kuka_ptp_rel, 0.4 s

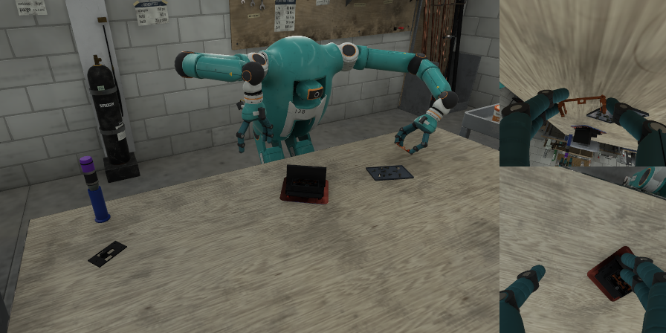R joints 79 100 -50 109 102 -90 -76, 440 -403 183, 0 0 -100, -31 95 0, 99, tips 0 -59 145, 12 58 147, -12 58 147. L joints 71 78 -61 89 -53 68 17, 487 258 50, -12 -63 -77, 99 0 -16, 53, tips 0 38 145, 12 -26 146, -12 -38 147. Torso joints 411. Base. Camera 1414 -835 664, -81 34 -47, 40 91 -3

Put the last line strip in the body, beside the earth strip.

R: GRIP(99.7)
L: PTP_REL {A1 -0.64, A2 0.00, A3 -2.24, A4 -2.79, A5 8.64, A6 -0.30, A7 23.86}
L: GRIP(37.6)
